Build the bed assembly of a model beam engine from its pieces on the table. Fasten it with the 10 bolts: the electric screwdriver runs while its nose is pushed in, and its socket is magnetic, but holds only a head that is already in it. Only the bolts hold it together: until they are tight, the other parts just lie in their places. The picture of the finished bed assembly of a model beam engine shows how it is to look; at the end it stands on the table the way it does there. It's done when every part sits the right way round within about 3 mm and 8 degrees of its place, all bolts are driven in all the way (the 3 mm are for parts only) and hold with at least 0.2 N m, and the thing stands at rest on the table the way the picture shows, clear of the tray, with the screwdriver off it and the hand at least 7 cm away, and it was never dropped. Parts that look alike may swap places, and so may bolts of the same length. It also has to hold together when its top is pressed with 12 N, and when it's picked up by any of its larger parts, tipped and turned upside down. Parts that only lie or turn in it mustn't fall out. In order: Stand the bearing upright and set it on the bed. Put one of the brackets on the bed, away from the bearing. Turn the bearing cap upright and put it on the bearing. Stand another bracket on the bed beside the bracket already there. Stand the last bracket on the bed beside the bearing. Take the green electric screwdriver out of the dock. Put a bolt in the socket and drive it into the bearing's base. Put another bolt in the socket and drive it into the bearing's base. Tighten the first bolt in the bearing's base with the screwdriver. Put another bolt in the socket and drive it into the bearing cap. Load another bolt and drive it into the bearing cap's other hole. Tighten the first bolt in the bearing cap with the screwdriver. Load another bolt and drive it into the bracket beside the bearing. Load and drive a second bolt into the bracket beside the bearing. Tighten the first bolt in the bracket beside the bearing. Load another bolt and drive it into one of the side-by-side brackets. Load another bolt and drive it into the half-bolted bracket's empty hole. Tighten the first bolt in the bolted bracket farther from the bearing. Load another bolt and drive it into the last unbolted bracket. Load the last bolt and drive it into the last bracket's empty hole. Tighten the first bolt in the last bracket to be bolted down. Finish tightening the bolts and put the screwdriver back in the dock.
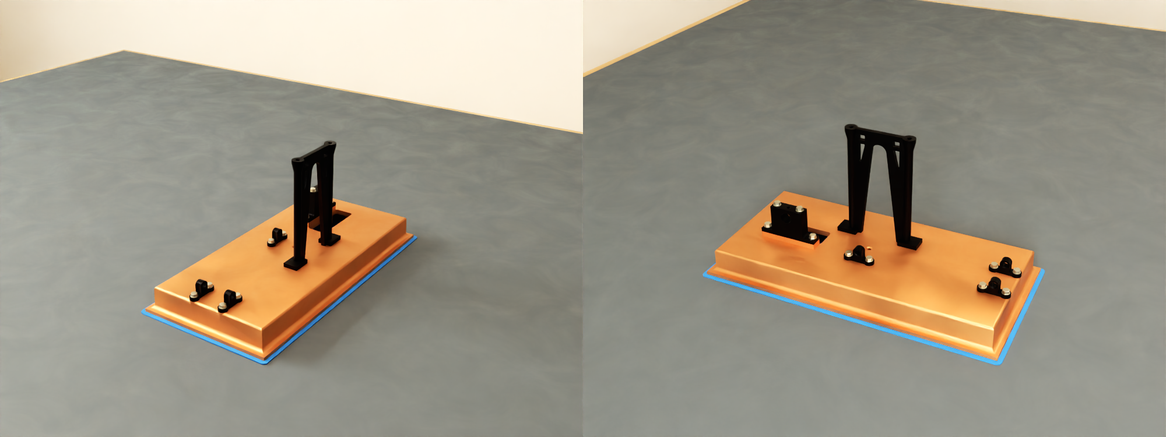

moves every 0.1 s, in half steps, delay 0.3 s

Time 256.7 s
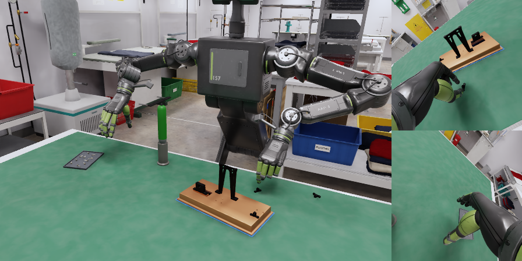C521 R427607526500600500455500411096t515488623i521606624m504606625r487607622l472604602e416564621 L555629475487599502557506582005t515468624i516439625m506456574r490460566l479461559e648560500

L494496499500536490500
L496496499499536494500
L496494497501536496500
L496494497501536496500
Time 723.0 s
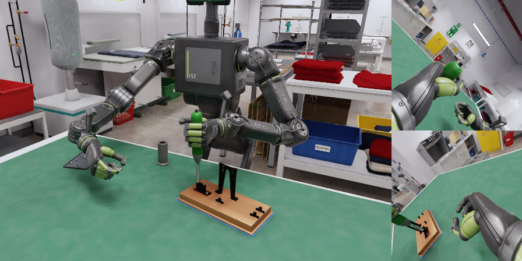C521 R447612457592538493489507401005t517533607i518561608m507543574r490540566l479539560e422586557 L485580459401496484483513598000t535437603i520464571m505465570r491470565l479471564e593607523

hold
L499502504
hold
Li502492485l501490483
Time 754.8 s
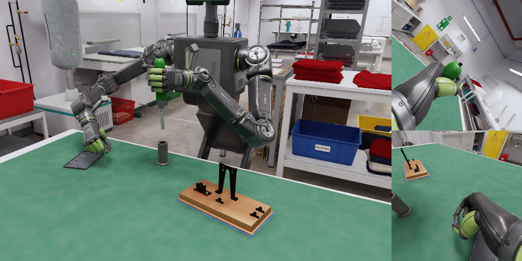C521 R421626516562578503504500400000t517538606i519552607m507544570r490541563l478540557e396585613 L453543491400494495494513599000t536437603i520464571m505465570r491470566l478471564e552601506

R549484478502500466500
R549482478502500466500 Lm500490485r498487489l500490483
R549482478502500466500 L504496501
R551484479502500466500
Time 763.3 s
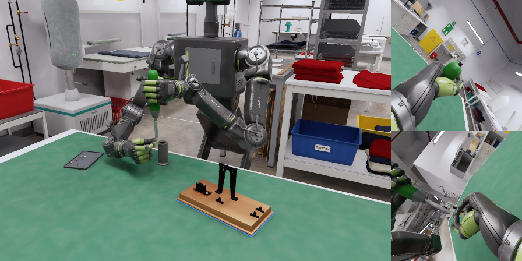C521 R467607495597476502502498400000t518538606i519551607m507545563r490542557l478542552e427612593 L450556493401494485485513598000t536437603i520464571m506465570r491470565l479471564e552608515

Rt500504498i500497499
R504500501500502500500 Lm500490484
R504502499498506500500 Ll499490483
R504502499498506502500
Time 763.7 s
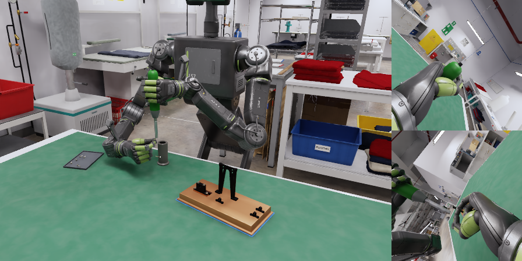C521 R467607495597476502502498400000t518539606i520550606m507545563r490542557l478542552e427612593 L450556493401494485485513598000t536437603i520464571m506465570r491470565l479471564e552608515

R506500499500506502500t501504498
Ll500490483
hold
hold
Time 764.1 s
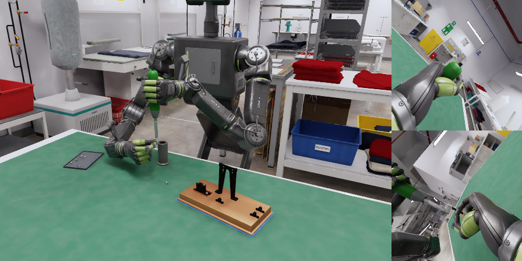C521 R468608494597477499498497400000t517540606i519550607m507545563r490542557l478542552e428613594 L450556493401494485485513598000t536437603i520464571m506465570r491470565l478471564e552608515

Lm499490485
hold
hold
hold
hold
Lm500490485
Ll501490483
hold
hold
hold
Ll500490483
hold
Lm500490485
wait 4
Lm501490484
Rm500500501
Rr499500501
Rl500500501
Rm500500501
Rt500503499m500500501r500500501l500499501 Lm500490485
Lr499486490
Rm500500501
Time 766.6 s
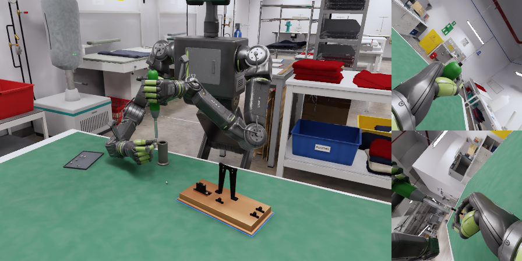C521 R468608494597477498497497400000t517540606i519550607m507545565r490542558l478541553e428613594 L450556493401494485485513598000t536437603i520464571m506465570r491470565l479471564e552608515

hold
R496500501t500502498i500499499m500500502r500500501l501500501
R484504501t500499499i499503500r500498503
R475504502t500495500i499508500m500497505r500499503l501497503
R473504501t501494501i499509501m500498505l500499505
R481502503t500495501m499500503r500500502l500499505 Lr498487489
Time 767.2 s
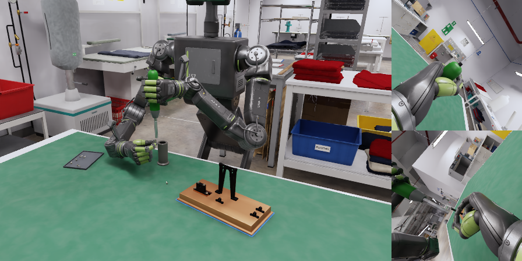C521 R466609494597477498497497400000t517539606i519551607m507544566r490542559l479541554e428613594 L450556493401494485485513598000t536437603i520464571m506465570r491470566l479471564e552608515

R493500503t500498500m499500502r500500502 Lm499490485
Rm500500502r500500502
R502498500m500500502r500500502
Rm500501502r500500502
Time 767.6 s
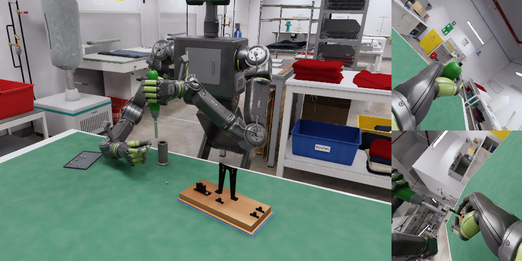C521 R462609494597477498497497400003t518534607i518560608m506543571r490541563l478539559e427612593 L450556493401494485485513598000t536437603i520464571m506465570r491470565l479471564e552608515

hold
Rm500501502r500500502
Rr500499501 Lm500490485
Rm500500501
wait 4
Lm500490485
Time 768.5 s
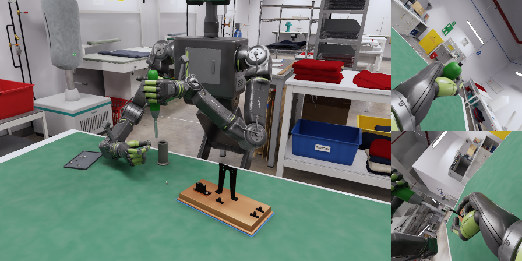C521 R462610494597477498497497400003t517534606i518560608m506543574r490540566l479539559e427612593 L450556493401494485485513598000t535437603i520464571m505465570r491470565l479471564e552608515

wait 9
L504494503m501490485
L504480499
L508464491
L527472466500502498500m500490485e525476464
L546488437500504498500
L557500423500506500500
L559508421500506500500e592472474
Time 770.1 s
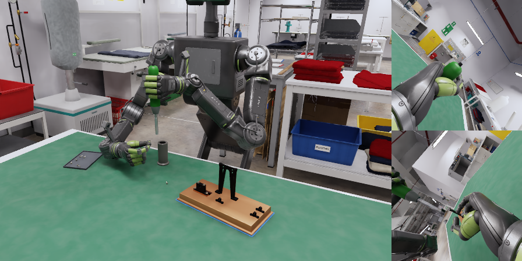C521 R462609494597477498497497400003t517534606i518560608m506543574r490540566l479539559e427612593 L451551491401494486485513598000t536437603i520464571m506465570r491470565l479471564e551607513

L559512421500506498500
L557508419500506498500
L557508423e576460485
L556506425498504498500
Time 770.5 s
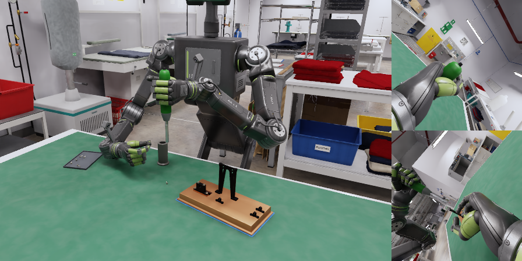C521 R462609494597477498497497400003t517534606i518560608m506543574r490540566l479539559e427612593 L464553472401494490490512599000t536437603i520464571m506465570r491470565l479471564e572600505

L554506428498504498500
L548508436500504498500l499490483
L535506452
L524502468500502498500
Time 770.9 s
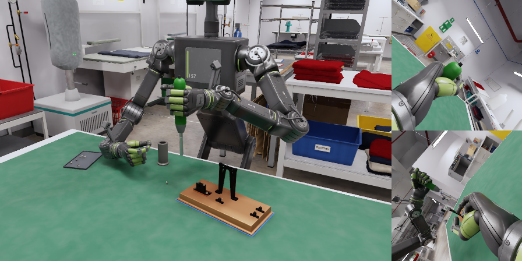C521 R462609494597477498497497400003t517534606i518560608m506543574r490540566l479539559e427612593 L474555456400494493493513599000t536437603i520464571m506465570r491470565l479471564e584594503

L511500486l500490483
Lm499490485
L499496504
hold
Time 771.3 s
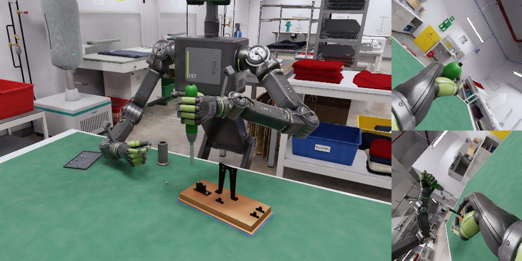C521 R462610494597477498497497400003t517534606i518560608m506543574r490540566l479539559e427612593 L482557446400494496495512599000t536437603i520464571m506465570r491470565l478471564e592588503

Lm500490485
R500496502
R502484502500502502500
R502472502503502505500t500499500i500501500e478492510
R502480502510506514500
R504492501514512523500
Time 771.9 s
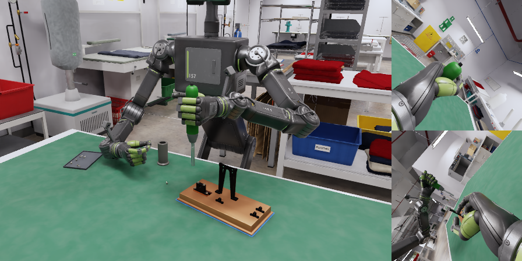C521 R462609494597477498497497400003t517534606i518560608m506543574r490540566l479539559e427612593 L482557446400494496495512599000t535437603i520464571m505465570r491470565l478471564e592588503

R506500501516514525500 Ll501490483
R506504501518514526500
R506508501517514528500
R506510501517512528500
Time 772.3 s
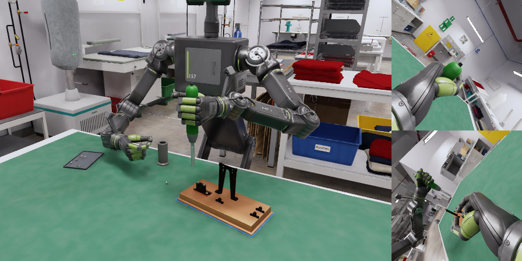C521 R463607493599492489489506401004t517533606i518561608m506543574r490540566l479539559e418608599 L482557446400494496495512599000t535437603i520464571m505465570r491470565l478471564e592589503

R506510501517512528500
R506510501517514528500e434420482
R506508501516514525500
R508506503514510523500
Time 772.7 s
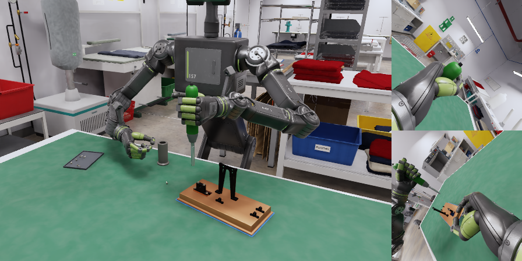C521 R464610493597512480479515404004t517533606i518561608m506543574r490540566l479539559e409601600 L482557446400494496495512599000t535437603i520464571m505465570r491470565l479471564e592589503

R511508504516510523500 Li502492485m500490485l500490483
R510512502518512526500
R509512498517514528500
R507510497517516528500
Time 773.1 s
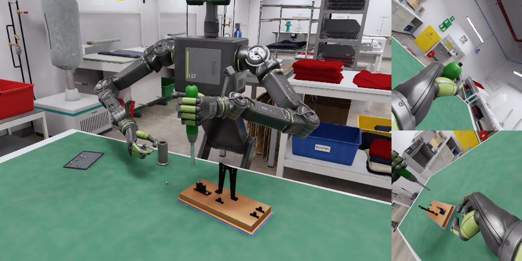C521 R466613493590535475466522409004t517533606i518561608m506543574r490540566l479539559e398586596 L482557446400494496495512599000t536437603i520464571m505465570r491470565l479471564e592589503

R507510497517516528500 Lr499486490
R509508498517514528500
R511508498517514528500
R511512498517514528500
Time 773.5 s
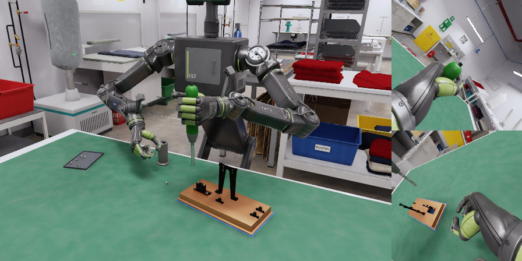C521 R467617492578556471451526417004t517533606i518561608m506543574r490540566l479539559e402591592 L482557446400494496495512599000t536437603i520464571m505465570r491470565l479471564e592589503

R511514498517512528500
R511512498517512528500
R513512498517514528500
R513512498517514528500
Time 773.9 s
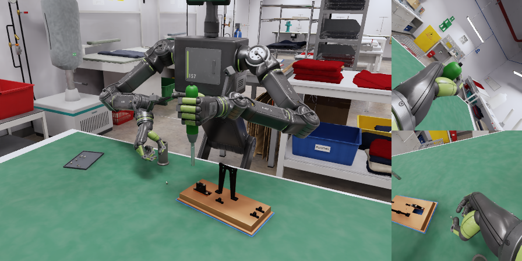C521 R469621491561574473437525426004t517533606i518561608m506543574r490540566l479539559e407592582 L482557446400494496495512599000t536437603i520464571m505465570r491470566l479471564e592588503

R511512496517514528500e537488440 Li501492485r498487489
R511514496517512528500
R511512496517512528500
R511512498519514528500
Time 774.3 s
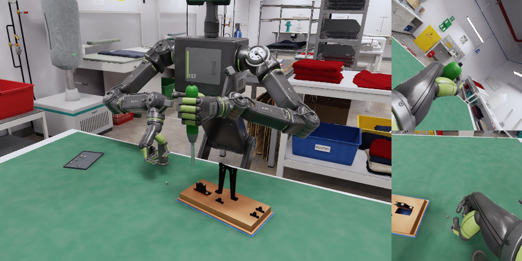C521 R471624490542588479425520437004t517533606i518561608m506543574r490540566l479539559e415591569 L482557446400494496495512599000t536437603i520464571m505465570r491470565l479471564e592588503

R511514498517514528500
R511516496517514528500
R509518498517512528500 Ll500490484
R509518498516512525500
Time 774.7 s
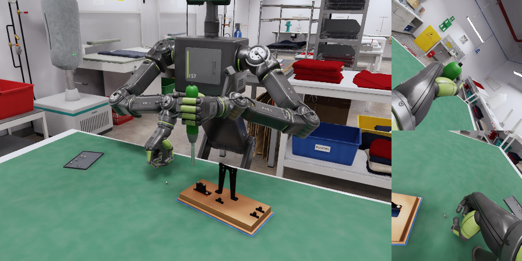C521 R472628489521597488416511447004t517533606i518561608m506543574r490540566l479539559e426589557 L482557446400494496495512599000t536437603i520464571m505465570r491470565l479471564e592588503

R506522499511510518500
R504526501506504511500
R502522502503502505500
R500510502
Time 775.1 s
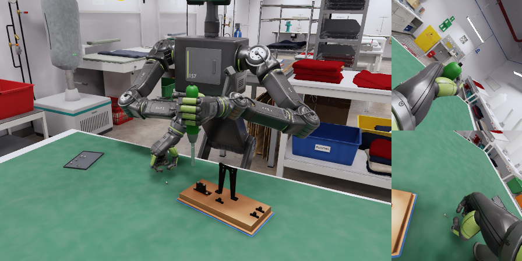C521 R474633488502600499410501456004t517533606i518561608m506543574r490540566l479539559e437588550 L482557446400494496495512599000t536437603i520464571m505465570r491470565l479471564e592588503

R500500502
hold
Lr498486490
hold
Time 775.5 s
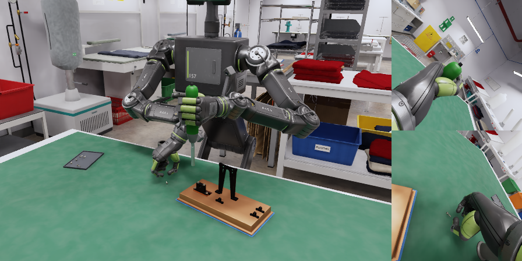C521 R474636488500600501410500456004t517533606i518561608m506543574r490540566l479539559e439589550 L482557446400494496495512599000t535437603i520464571m505465570r491470566l479471564e592588503

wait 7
R500502498498496500500
R503508492498492500500
R504514491498490500500e499496496 Lr499487489
R504518491498490500500
R501516496498492500500
R500512500
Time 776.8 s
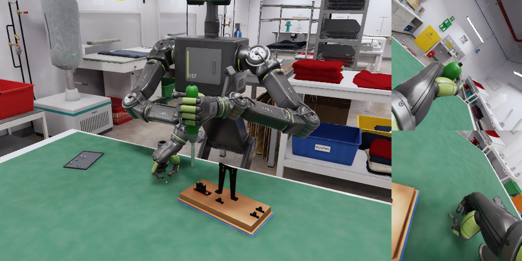C521 R475638486500600500412500452004t517533606i518561608m506543574r490540566l479539559e439588550 L482557446400494496495512599000t535437603i520464571m505465570r491470565l479471564e592589503

R499506504500500500500
R499502504
R500498502
hold
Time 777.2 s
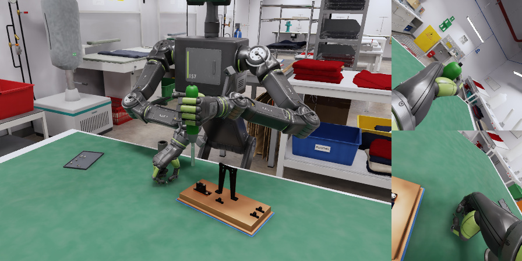C521 R475642485500600499414500449004t517533606i518561608m506543574r490540566l479539559e439589550 L482557446400494496495512599000t535437603i520464571m505465570r491470565l479471564e592589502

hold
R500498502
R500502502
hold
R499502504t500502500i500497500
R499502504t500505500i500495500
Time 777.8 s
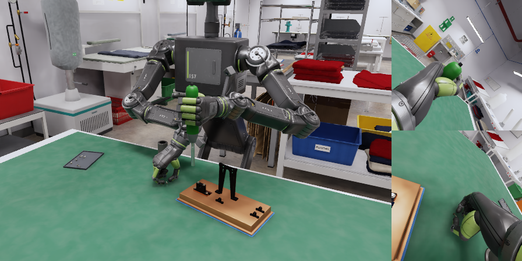C521 R475642485500600500414500449004t517533606i518561608m506543574r490540566l479539559e439589550 L482557446400494496495512599000t535437603i520464571m505465570r491470565l479471564e592589502

Ri500495500
Ri500495500
Ri501495500
Rt500501500i501495500
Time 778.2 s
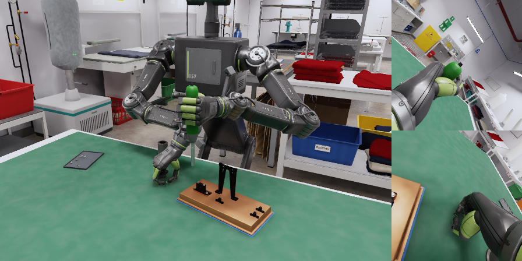C521 R475642485500600499414500449001t517535606i518559608m506543574r490540566l479539559e439590550 L482557446400494496495512599000t535437603i520464571m505465570r491470565l479471564e592589502

Rt500501500i501496500
Rt500503500
Rt500499500i499500500 Ll499490484
Rt500502499i500498499m500500499r500500499l500500499
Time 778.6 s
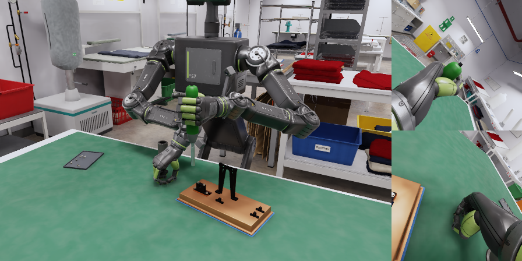C521 R474642485500600499414499449000t517538606i519554608m506543574r490540566l479539559e439590550 L482557446400494496495512599000t535437603i520464571m505465570r491470565l479471564e592589502

R500504502t500502498m500500497r500500497l501500497
Ri501497499 Lr498486490l500490484
Rm500500497r500500497
Rm500500497r500500497l500501498
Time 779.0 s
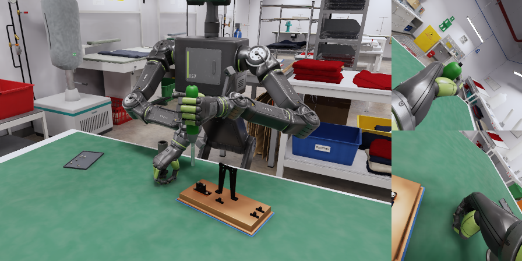C521 R475643485500600499414500449000t517538606i519552607m506543574r490540566l479539559e439590550 L482557446400494496495512599000t535437603i520464571m505465570r491470565l478471564e592589502

R501502504m500500497
Rm500500497r500501498l500501498
Ri500498499m500500497r500501498
Rm500501498e553580552
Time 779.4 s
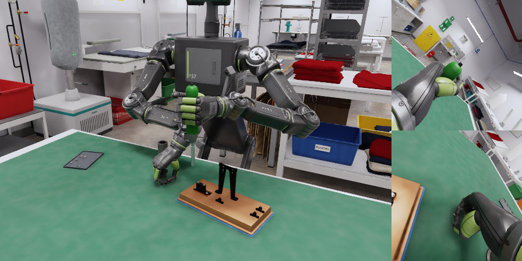C521 R474643485500600499414499449000t517539606i520552607m506543570r490540562l479539556e439590550 L482557446400494496495512599000t535437603i520464571m505465570r491470566l478471564e592589502

Rt501502499r500501499
Rr500501499
R495502503
Ll501490483
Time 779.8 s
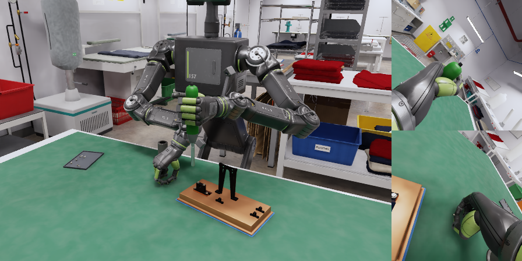C521 R476642485501600499414500448000t517539605i520552607m506544567r490541560l479540554e443596554 L482557446400494496495512599000t535437603i520464571m505465570r491470566l478471564e592588503

hold
hold
hold
Lr499487489
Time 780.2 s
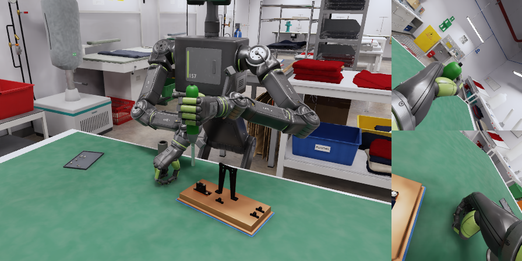C521 R475643485500600499414500449000t518539605i520552607m506544567r490542559l479540554e446600557 L482557446400494496495512599000t535437603i520464571m505465570r491470566l479471564e592588503

hold
Lm500490486
hold
hold
Rt500502500
Ll500490484
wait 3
Lm500490485
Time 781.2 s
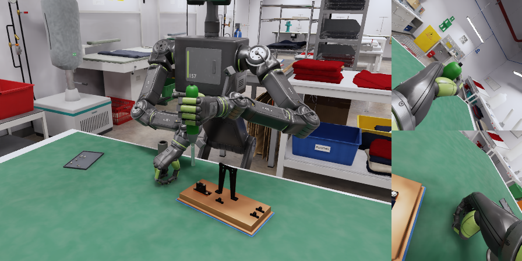C521 R475643485500600499414500449000t518538606i520552607m506544567r490542559l479540554e446600557 L482557446400494496495512599000t535437603i520464571m506465570r491470565l479471564e592588503

hold
Lr498487490
hold
hold
hold
Rt500503499
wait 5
